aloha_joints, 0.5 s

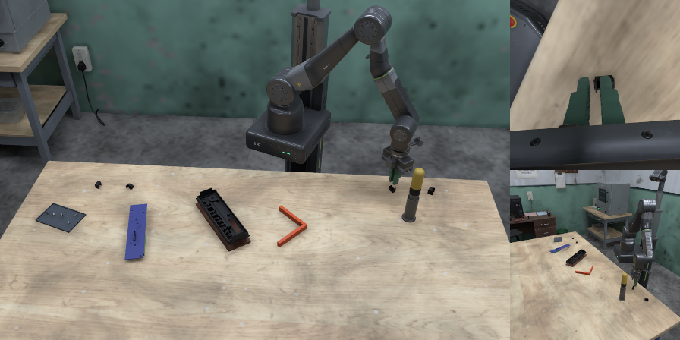R joints -90 51 93 0 35 -60, 128 476 42, -1 0 -100, 51 86 0, 10. Torso joints 459. Base. Camera 1696 740 1344, -68 -37 -64, -46 89 -2
[-1.563, 0.893, 1.621, 0.005, 0.618, -1.052, 0.09, 0.459, 0.000, 0.000, 0.000]

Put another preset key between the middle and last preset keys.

[-1.544, 0.908, 1.629, 0.007, 0.595, -1.074, 0.09, 0.459, 0.000, 0.000, 0.000]
